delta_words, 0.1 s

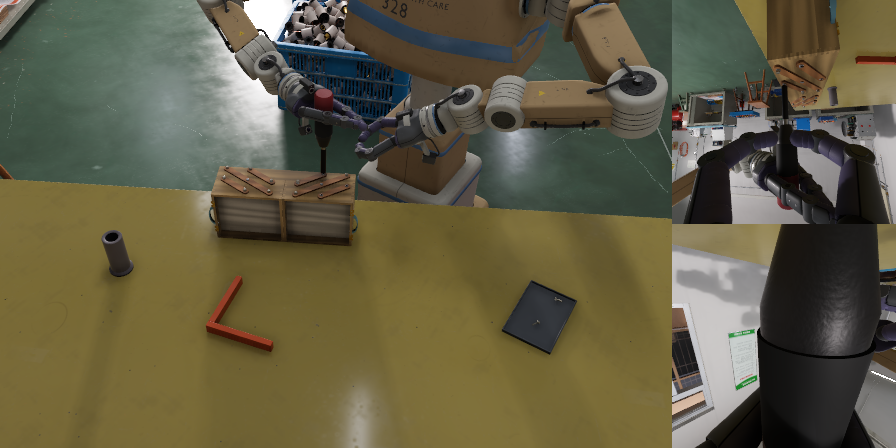R 24 729 996, 60 -1 -80, 80 0 60, 0, tips 0 24 142, 0 31 157. L 52 801 1044, -84 50 21, -25 0 -97, 12, tips 0 14 130, 0 -14 131. Base. Camera 1781, 1 70 71, 100 -1 0

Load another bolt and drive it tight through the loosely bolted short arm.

R down 7 tipnear 1t514533466i487438477 L right 0 close 1t500499500i500499500 B500500500
